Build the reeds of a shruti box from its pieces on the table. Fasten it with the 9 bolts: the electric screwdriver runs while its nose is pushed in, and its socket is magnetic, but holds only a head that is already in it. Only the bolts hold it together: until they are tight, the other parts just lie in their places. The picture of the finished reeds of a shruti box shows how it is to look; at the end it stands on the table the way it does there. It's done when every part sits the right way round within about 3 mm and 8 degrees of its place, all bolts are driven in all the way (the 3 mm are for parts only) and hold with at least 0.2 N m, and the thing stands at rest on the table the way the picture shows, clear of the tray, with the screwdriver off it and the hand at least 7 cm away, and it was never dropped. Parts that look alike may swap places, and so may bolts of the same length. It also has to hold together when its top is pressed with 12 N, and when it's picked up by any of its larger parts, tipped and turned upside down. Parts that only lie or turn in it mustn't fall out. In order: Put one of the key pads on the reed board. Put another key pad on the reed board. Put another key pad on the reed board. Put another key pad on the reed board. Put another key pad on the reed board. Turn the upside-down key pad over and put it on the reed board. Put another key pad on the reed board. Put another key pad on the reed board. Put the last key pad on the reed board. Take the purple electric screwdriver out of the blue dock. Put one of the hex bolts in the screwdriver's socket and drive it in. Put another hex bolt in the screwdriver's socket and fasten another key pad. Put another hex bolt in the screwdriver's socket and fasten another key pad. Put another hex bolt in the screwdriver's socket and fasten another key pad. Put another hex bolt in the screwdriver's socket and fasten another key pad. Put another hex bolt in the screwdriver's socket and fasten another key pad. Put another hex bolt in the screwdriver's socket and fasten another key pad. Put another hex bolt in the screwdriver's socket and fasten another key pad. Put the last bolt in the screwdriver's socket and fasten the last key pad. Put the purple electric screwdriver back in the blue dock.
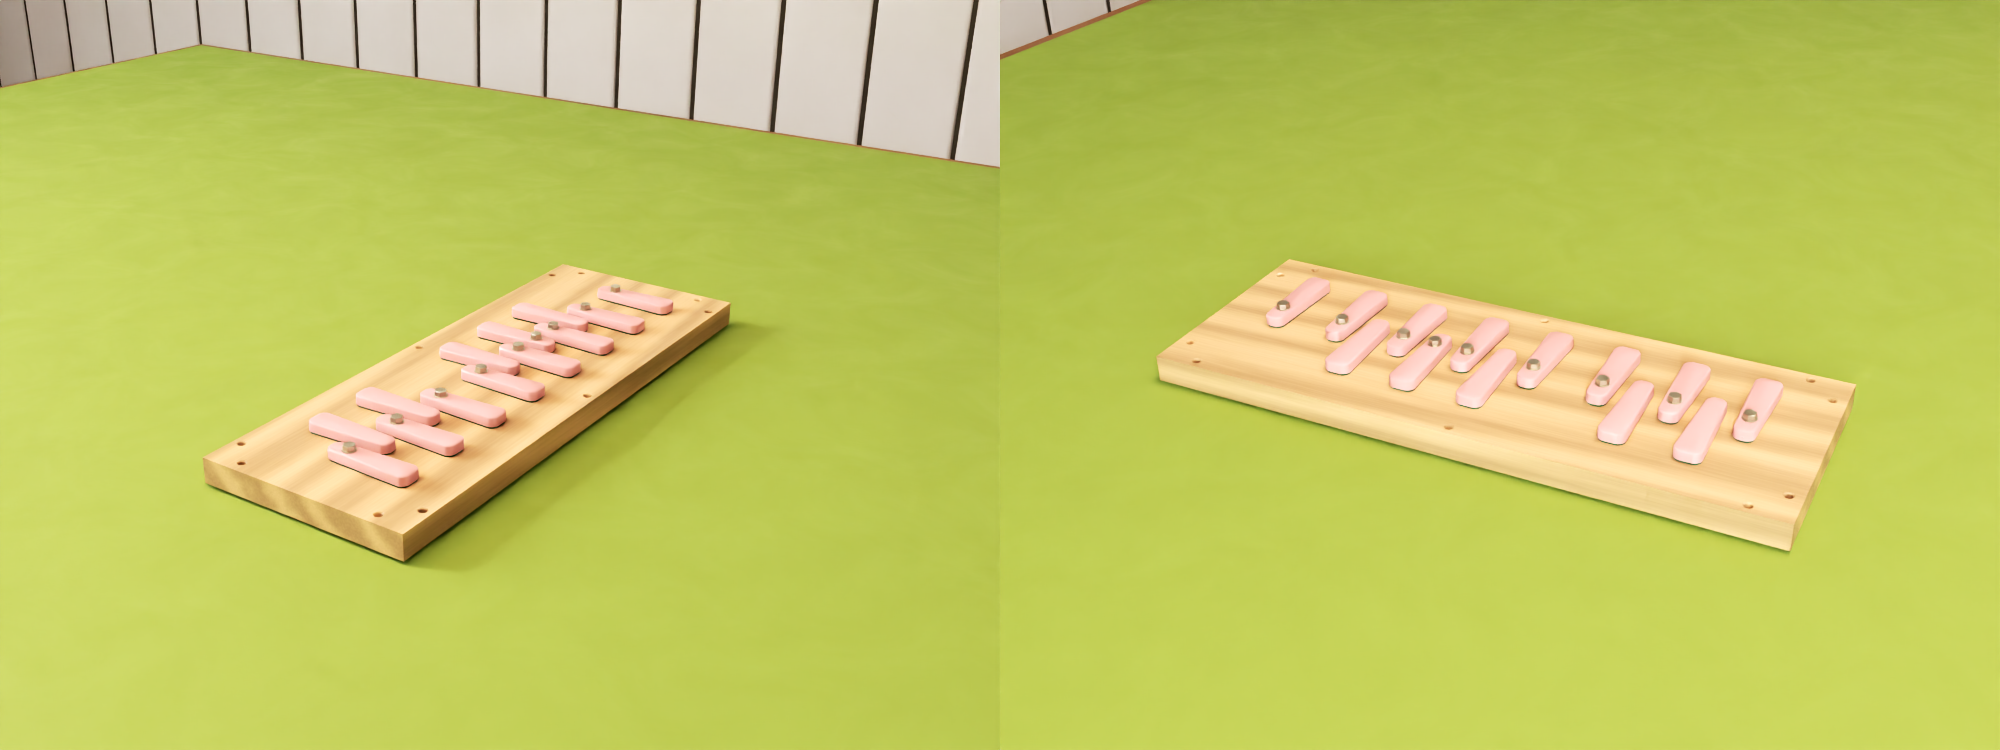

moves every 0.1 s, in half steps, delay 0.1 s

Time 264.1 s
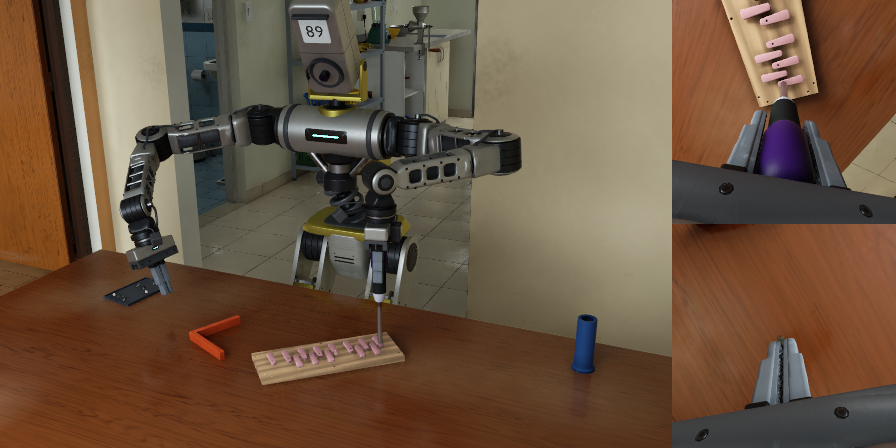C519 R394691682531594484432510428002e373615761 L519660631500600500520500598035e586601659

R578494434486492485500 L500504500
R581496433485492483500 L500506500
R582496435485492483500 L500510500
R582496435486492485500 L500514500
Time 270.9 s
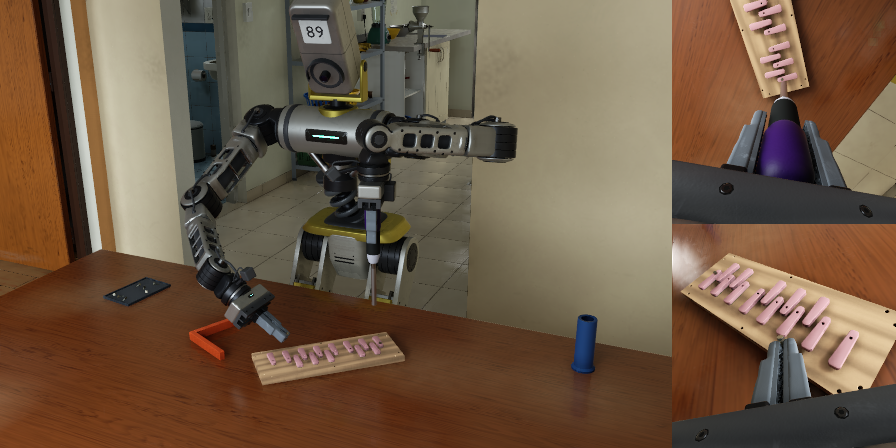C519 R467693631576552461454500411002e409645720 L514637633500600501520500598035e581593658

R507458566479488452500 L404492528
R504466567478490450500 L401494531
R500476554481492460500 L401494533500500500500
R500484537486494473500 L402492535
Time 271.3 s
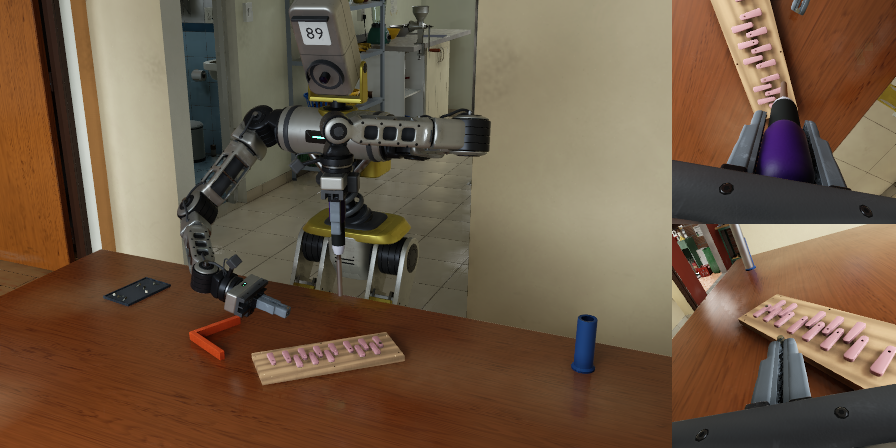C519 R468684644590520462461501408002e405656734 L494635638500600501520499598035e565589652

R501492518492496486500 L405492538
L411490540e415482500
R501500502499500498500 L430492533
L452494521
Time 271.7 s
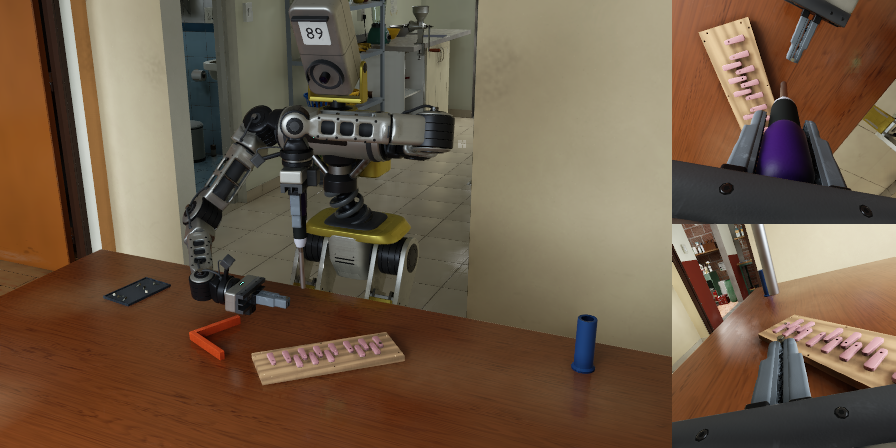C519 R468682649593506464464500407002e406660738 L474633646501600501520499598035e546585651

L476498511
L493498504
R502500499
hold
